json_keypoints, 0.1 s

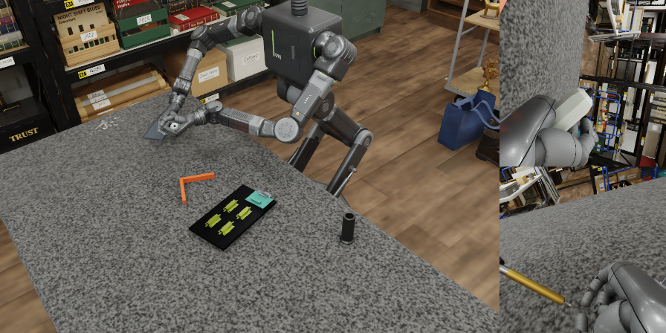R 503 -228 58, 19 73 -65, 95 -31 -7, 1, tips 17 35 107, 18 59 107, 6 43 74, -10 40 66, -21 39 59. L 597 -125 221, 71 -56 42, -69 -42 59, 0, tips 34 -65 102, 20 -41 64, 6 -39 65, -10 -35 61, -22 -33 58. Base. Camera 1222 1295 1155, -46 -64 -61, -78 62 -5
{"right": {"points": [480.1, -315.9, 136.5, 493.3, -224.6, 59.1, 513.6, -231.3, 57.6], "thumb": [17.2, 35.0, 106.8], "index": [18.3, 59.4, 107.4], "middle": [6.1, 43.3, 74.1], "ring": [-10.2, 40.2, 66.5], "little": [-21.2, 39.3, 59.0]}, "left": {"points": [512.3, -57.0, 170.1, 590.4, -128.9, 227.0, 604.2, -120.5, 215.2], "thumb": [34.5, -64.6, 101.9], "index": [20.5, -40.9, 64.2], "middle": [5.6, -39.1, 64.8], "ring": [-9.6, -35.3, 60.6], "little": [-22.0, -33.2, 57.9]}, "base": [0.0, 0.0, 0.000]}

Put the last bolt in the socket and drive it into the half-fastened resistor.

{"right": {"points": [480.1, -315.7, 136.7, 493.1, -224.3, 59.3, 513.7, -231.1, 57.8], "thumb": [17.1, 35.1, 106.8], "index": [18.3, 58.6, 107.7], "middle": [6.1, 43.2, 74.1], "ring": [-10.3, 40.2, 65.7], "little": [-21.2, 39.3, 60.0]}, "left": {"points": [518.3, -29.2, 183.5, 598.1, -101.8, 236.9, 611.7, -92.5, 225.6], "thumb": [34.3, -64.9, 102.0], "index": [21.4, -47.9, 58.2], "middle": [5.4, -47.2, 59.8], "ring": [-9.8, -43.3, 54.6], "little": [-22.0, -39.3, 49.8]}}
